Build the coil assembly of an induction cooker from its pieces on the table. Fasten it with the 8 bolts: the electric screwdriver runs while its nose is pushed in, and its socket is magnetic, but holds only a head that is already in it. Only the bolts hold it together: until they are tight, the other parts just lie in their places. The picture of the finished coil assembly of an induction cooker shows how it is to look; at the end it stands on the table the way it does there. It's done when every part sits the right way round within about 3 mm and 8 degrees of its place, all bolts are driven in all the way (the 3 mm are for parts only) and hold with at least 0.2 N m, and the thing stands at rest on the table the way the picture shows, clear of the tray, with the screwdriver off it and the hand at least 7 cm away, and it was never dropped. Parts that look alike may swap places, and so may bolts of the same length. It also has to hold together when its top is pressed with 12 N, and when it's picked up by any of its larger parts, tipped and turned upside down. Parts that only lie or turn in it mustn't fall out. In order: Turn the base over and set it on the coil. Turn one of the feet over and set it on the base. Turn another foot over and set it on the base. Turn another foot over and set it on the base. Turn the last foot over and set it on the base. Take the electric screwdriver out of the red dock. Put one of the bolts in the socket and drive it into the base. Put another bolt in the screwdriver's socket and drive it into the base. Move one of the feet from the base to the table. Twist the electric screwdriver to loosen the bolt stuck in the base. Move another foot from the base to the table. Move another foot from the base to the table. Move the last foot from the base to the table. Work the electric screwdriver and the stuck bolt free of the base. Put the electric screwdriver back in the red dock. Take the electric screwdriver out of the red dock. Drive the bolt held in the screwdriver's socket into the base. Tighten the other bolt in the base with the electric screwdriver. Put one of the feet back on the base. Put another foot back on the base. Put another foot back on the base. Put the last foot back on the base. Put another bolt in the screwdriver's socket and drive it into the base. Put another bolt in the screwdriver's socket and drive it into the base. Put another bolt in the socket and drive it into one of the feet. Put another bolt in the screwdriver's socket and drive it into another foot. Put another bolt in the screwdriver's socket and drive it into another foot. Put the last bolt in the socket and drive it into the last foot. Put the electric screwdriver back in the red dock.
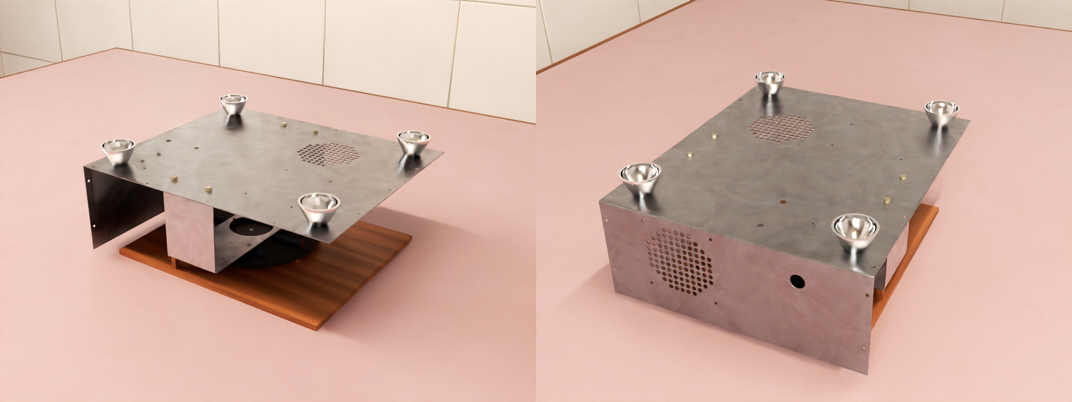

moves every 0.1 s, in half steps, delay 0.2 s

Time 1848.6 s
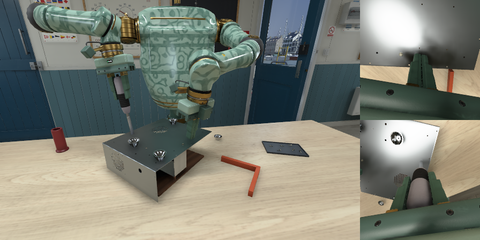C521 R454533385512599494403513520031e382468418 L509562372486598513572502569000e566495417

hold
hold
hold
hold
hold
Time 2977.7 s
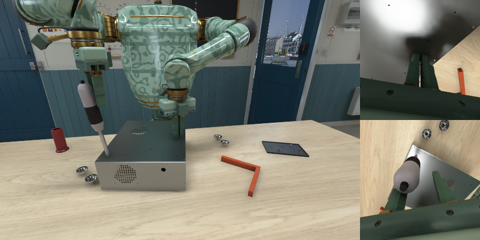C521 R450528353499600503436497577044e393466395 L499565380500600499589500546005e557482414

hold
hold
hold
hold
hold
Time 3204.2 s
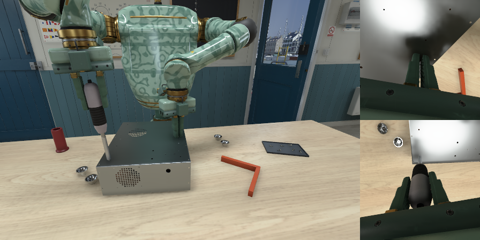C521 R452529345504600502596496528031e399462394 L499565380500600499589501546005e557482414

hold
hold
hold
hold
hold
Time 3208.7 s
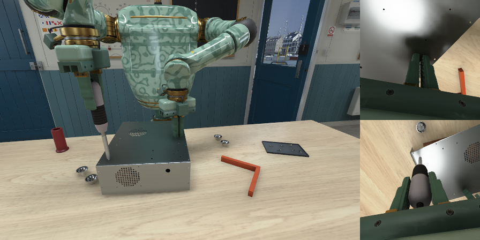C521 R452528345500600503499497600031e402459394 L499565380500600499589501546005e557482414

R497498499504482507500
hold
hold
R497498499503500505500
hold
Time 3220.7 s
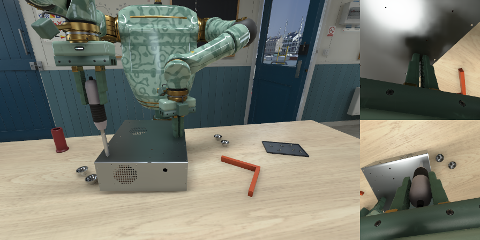C521 R452526344500600496400500496031e400455395 L499565380499600499589501546005e557482414

hold
hold
hold
hold
hold
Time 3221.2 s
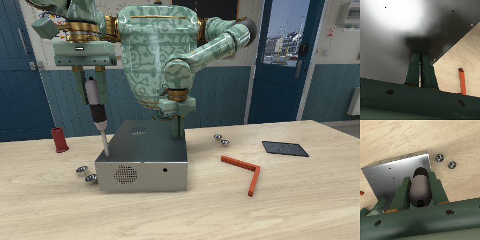C521 R452526344500600496400500496031e400455395 L499565380499600499589501546005e557482414

hold
hold
hold
hold
hold
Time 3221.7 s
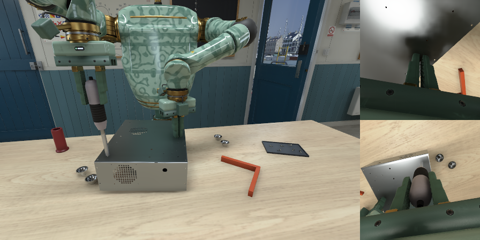C521 R452526345500600497400500496031e400455394 L499565380499600499589501547005e557482414

hold
R496504500
hold
R496506500
hold
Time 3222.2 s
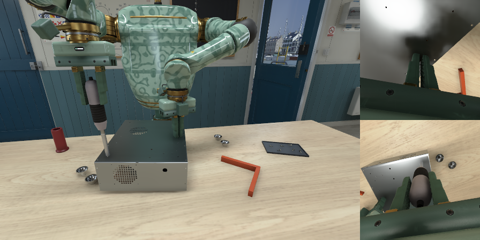C521 R452526344500600496400500496031e400455394 L499565380499600499589501546005e557482414

R496506500
R496506500
hold
R496502498
R495500496
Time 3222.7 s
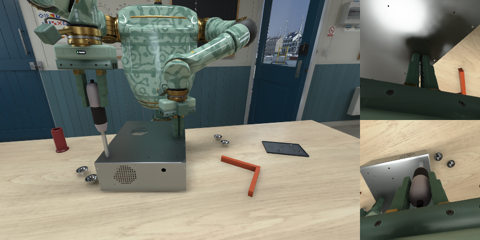C521 R452528345498600499400498496031e402456394 L499565380499600499589501546005e557482414

R497500495
hold
hold
hold
hold
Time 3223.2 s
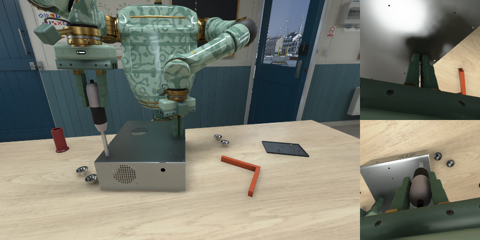C521 R452528345498600499400498496030e402456394 L499565380499600499589501546005e557482414

hold
hold
hold
hold
hold
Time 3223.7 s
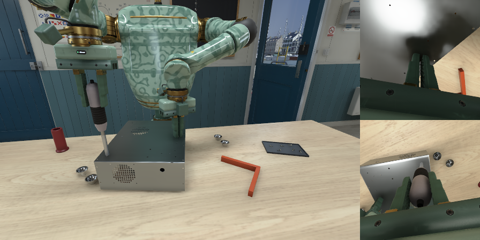C521 R452528345497600499400497496031e402456394 L499565380499600499589501546005e557482414

hold
hold
hold
hold
R501502497497500502490
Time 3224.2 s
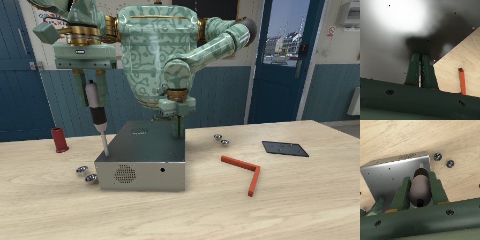C521 R451528345497600499400497496030e402456394 L499565380500600499589501546005e557482414

R499502498497498502490
R499502498499498503490
R498502497499500503490
R499504498
R498502497
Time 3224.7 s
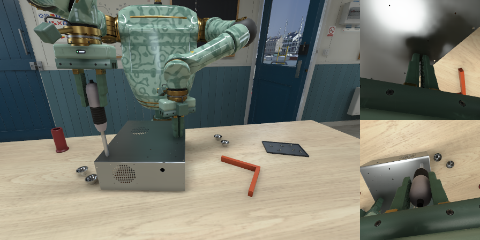C521 R452527345497600498400497496031e402456394 L499565380500600499589501546005e557482414

hold
hold
hold
R499502498
R501502497499500503500
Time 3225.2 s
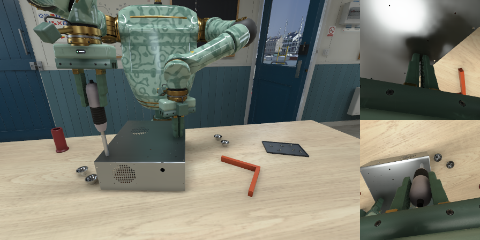C521 R451527345497600498400497496030e402456394 L499565380500600499589501546005e557482414

hold
hold
hold
hold
R499502498499500503490
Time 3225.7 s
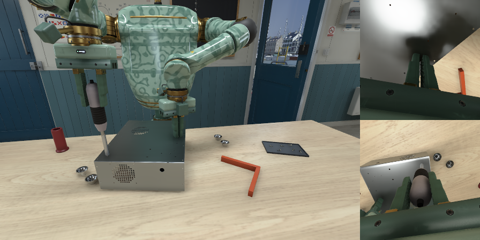C521 R451527345497600498400497496030e402456394 L499565380500600499589501546005e557482414

R499502498499500503490
R499502498498500501490
hold
hold
hold
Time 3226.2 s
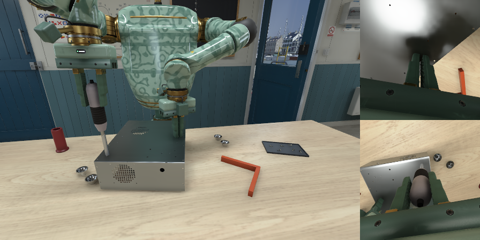C521 R451527345497600497400497496031e402455394 L499565380500600499589501546005e557482414

hold
hold
hold
hold
hold
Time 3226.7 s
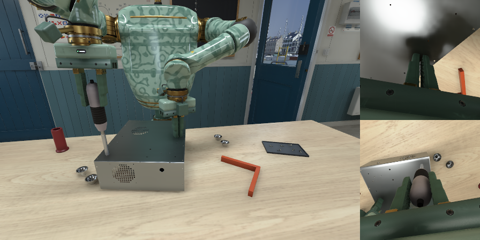C521 R451527345496600498400496496031e402455394 L499565380500600499589501546005e557482414

hold
hold
hold
hold
hold
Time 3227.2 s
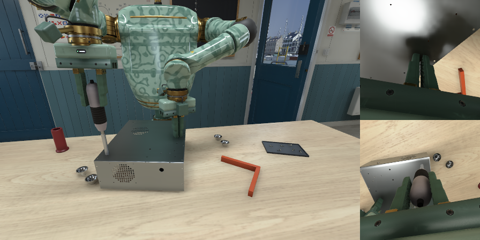C521 R451527345497600497400496496031e402455394 L499565380500600499589501546005e557482414

hold
R501504497
hold
hold
hold
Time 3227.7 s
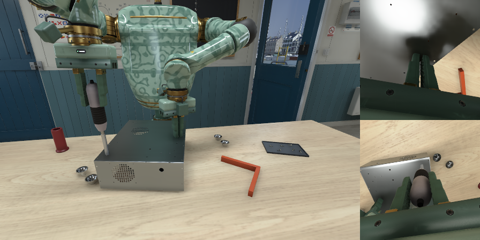C521 R451527345496600498400496496031e402455394 L499565380500600499589501546005e557482414

hold
hold
hold
hold
hold
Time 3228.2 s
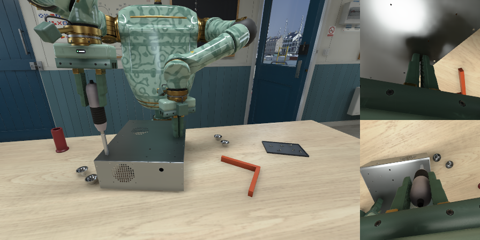C521 R451527345496600498400496496031e402455394 L499565380500600499589501546005e557482414

hold
hold
hold
hold
hold
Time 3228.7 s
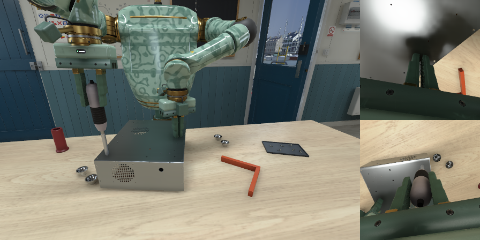C521 R451527345497600497400496496031e402455394 L499565380500600499589501546005e557482414

hold
hold
hold
R501504497500500500490
R501504497500500500490
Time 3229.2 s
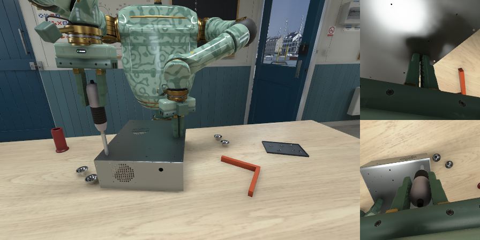C521 R451527345496600497400496496031e402455394 L499565380500600499589501546005e557482414

R500504500500500500490
R500504500500500500490
hold
hold
R501504497500500500490
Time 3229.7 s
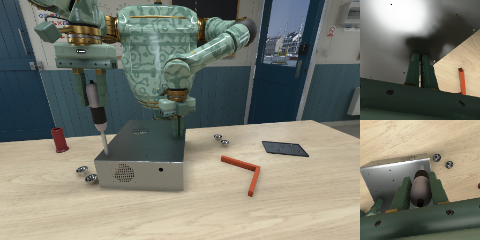C521 R451527345496600498400496496031e402455394 L499565380500600499589501546005e557482414

R501504497500500500490
R502504499500500500490
R500506500499500498527
hold
R501504497
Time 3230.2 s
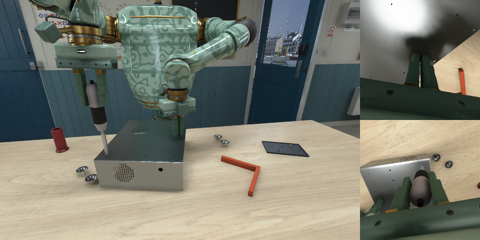C521 R451528345496600497400496496052e402455394 L499565380500600499589501546005e557482414

hold
hold
hold
hold
hold
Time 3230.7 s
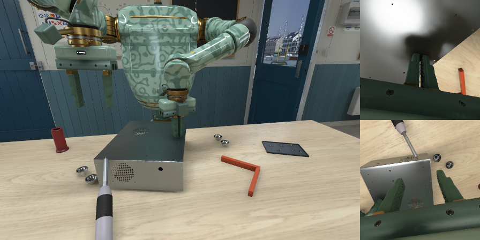C521 R451528345496600497400496496058e402456394 L499565380500600499589501546005e557482414

hold
hold
hold
hold
hold
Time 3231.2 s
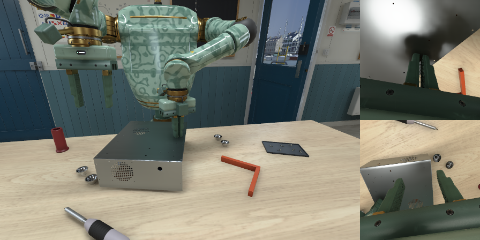C521 R451528345496600497400496496058e402456394 L499565380500600499589501546005e557482414

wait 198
L504518502
L504516502
hold
L504514502
hold
hold
hold
hold
hold
hold
hold
hold
hold
L504512502
hold
L504510502
L504508502
L504506502
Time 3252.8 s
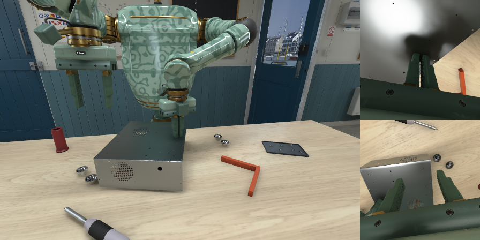C521 R451528344496600497400496496058e402456394 L499565380499600499589501546005e557482414

L504504502
hold
L504502502
hold
hold
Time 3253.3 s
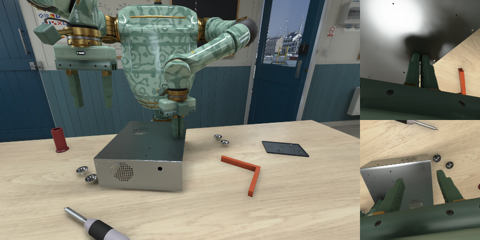C521 R451528344496600498400496496058e402456394 L499565380499600499589501546005e557482414

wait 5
L504502502499500498514
L504502502499500498511
L504502502502500499500
hold
hold
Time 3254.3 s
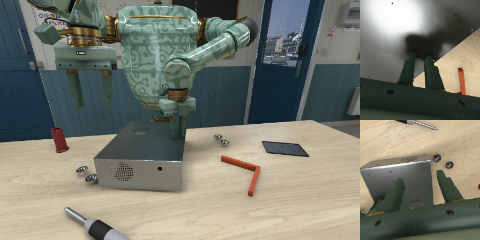C521 R451528344496600498400496496058e402456394 L500566380500600499588500547019e557482414

hold
L500500500500500500507
L500500500
hold
L499496503
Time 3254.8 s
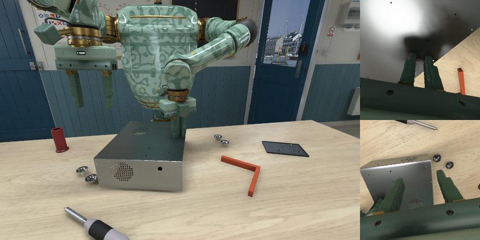C521 R451528344496600498400496496058e402456394 L500566380500600500589500547016e557482414

L499494503
L500488500
L500480500
L499472503
L499466503
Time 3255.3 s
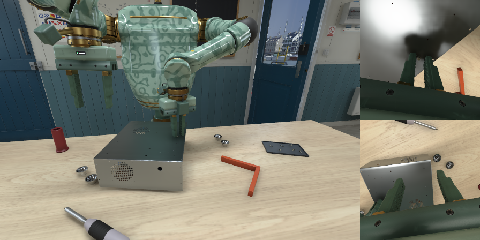C521 R451528344496600498400496496058e402456394 L499563380500600500589500547016e557480414

L499462503
L498460501
L498462501
L499464503
L501472502
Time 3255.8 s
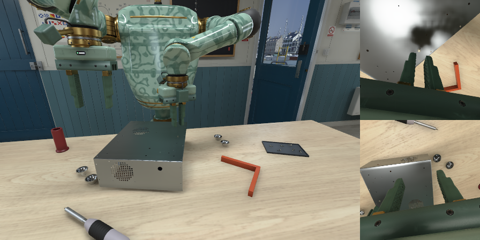C521 R451528344496600498400496496058e402456394 L499552380500600499589500546016e559474413

L502482499
L500490500
hold
hold
L501500502
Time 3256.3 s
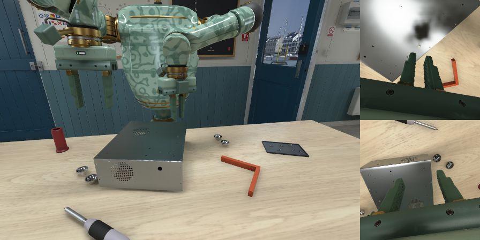C521 R451528344496600498400496496058e402456394 L499549380500600500589500547016e560471414

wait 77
L500494500
L500482500
L502464499
L502444499
L502430499
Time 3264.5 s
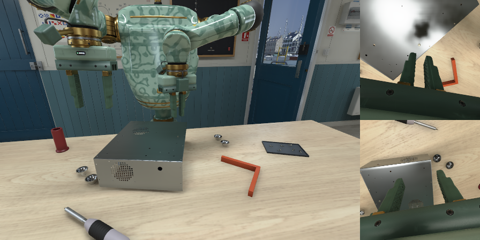C521 R451528344496600498400496496058e402456394 L499544380500600500589500547016e560468414

L498426501
L498434504
L499454503
L499476503
L500490500
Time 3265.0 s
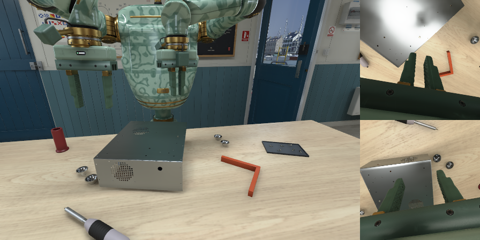C521 R451528344496600498400496496058e402456394 L499527380500600499589501547016e561457415

hold
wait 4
B500500501
B500502510
B501506525
B501509537
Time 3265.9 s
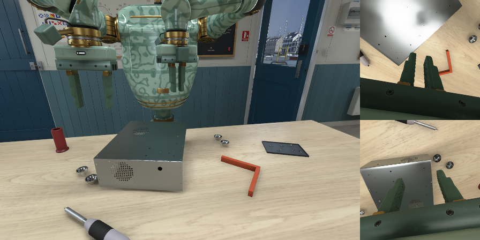C521 R453528344497600498400496495058e404456393 L501526380500600500588500548016e562457417

L505500501 B500510539
B500508529
hold
hold
hold
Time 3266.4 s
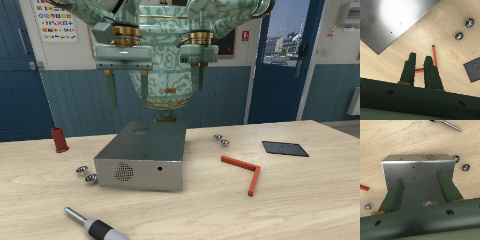C521 R474528343496600497401496484058e419456387 L518526385499600499582501557016e574457427

hold
hold
hold
hold
hold
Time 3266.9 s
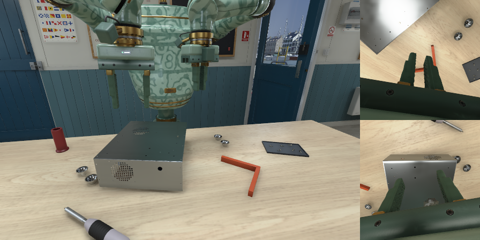C521 R474528343497600497401496484058e419456387 L517526384500600500582500557016e574457427

hold
hold
hold
hold
hold
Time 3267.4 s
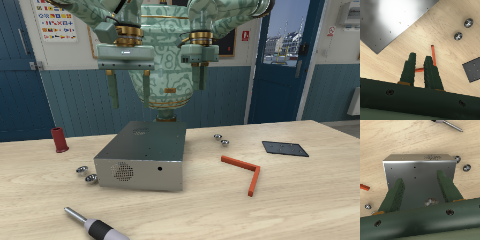C521 R473528343497600497401496484058e419456387 L517526384500600500582500557016e574457427

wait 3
R500512500 L500510500
R500530500e499528494 L500528500
R500544500e494546490 L500544500
R500550500e492552486 L500552500e503534489
R500548500e492548486 L500548500
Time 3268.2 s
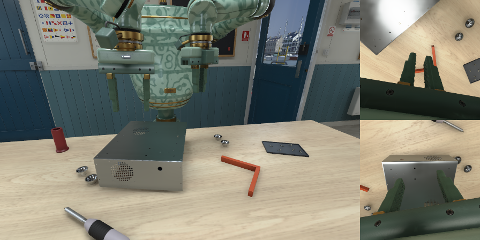C521 R473534343497600497401496484058e418461386 L517532384500600500582500557016e574462426

R499538503e493540488 L499538503
R499522503 L499524503e500512493
R499504503 L501506502
hold
L499496503
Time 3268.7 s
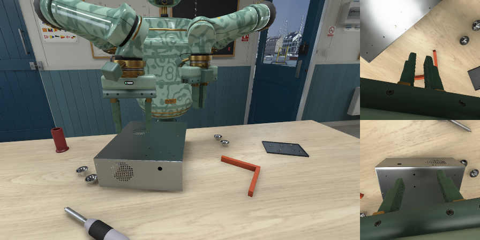C521 R473544343497600497401496484058e416471383 L517542384500600500582500557016e575467424

hold
hold
hold
hold
hold
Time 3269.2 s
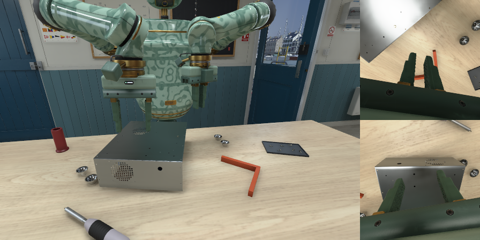C521 R473543343497600497401496484058e416471383 L517541384500600500582500557016e575467424

R500498500500500500494
R499494498499504498500
R499488498499508498500
R498478497498514497500
R498468492496522493500
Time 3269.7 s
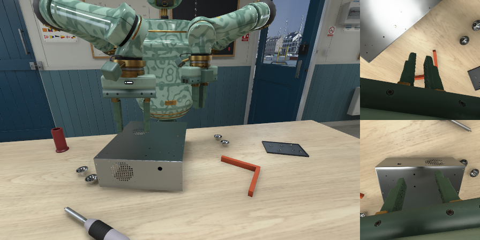C521 R473542343497600497401497486052e415470383 L517541384500600500582500557016e575467424

R497462490497528490500
R496462489496530489500
R497468488497532488500
R496472489497534488500
R494478490498534489500
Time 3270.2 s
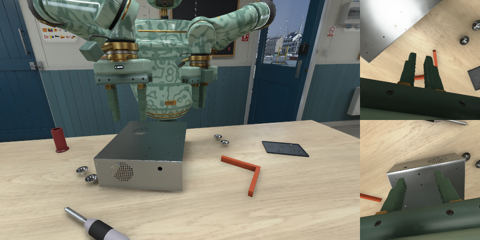C521 R473533340504600493401505510052e411467385 L517541384500600500582500557016e575467424

R494484490498532489500
R495490487499534487500
R496496489499534487500
R494502490499532487500
R496508489501532486500
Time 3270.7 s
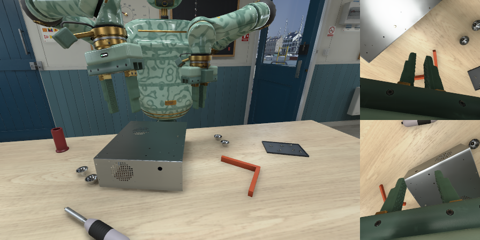C521 R471529337513599490411516542052e405468386 L517541384500600500582500557016e575467424

R495514487502532487500
R494518485502532487500
R494524485502532485500
R494528485502532485500
R492538484502532485500
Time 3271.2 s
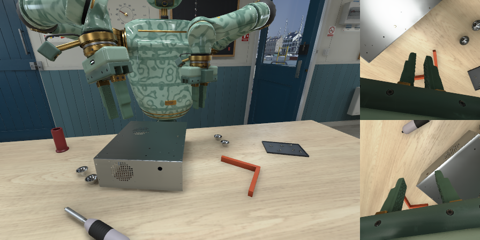C521 R470532333521597486430525567052e401474386 L517541384500600500582500557016e575467424

R492542484504532484500
R492544484505532485500
R491544485505530485500
R492546486506530483500e488528503
R493546488506530483500
